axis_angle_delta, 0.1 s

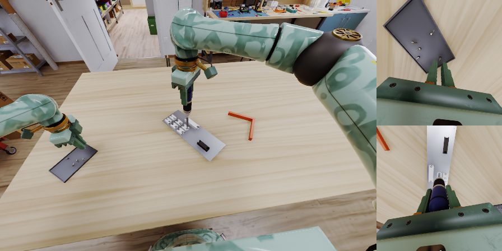R 562 -51 200, 1 0 -100, -83 55 -1, 33. L 521 395 35, -1 0 -100, 98 18 -1, 11. Base. Camera 179 -9 520, 62 -8 -78, -12 -99 0

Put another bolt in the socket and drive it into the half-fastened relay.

right position: 0.0 0.0 0.1; gripper: 2.3
left position: 0.0 0.1 0.0; rotation: 0.52 -0.05 -0.85 0.1
base: 0.0 0.0 0.0
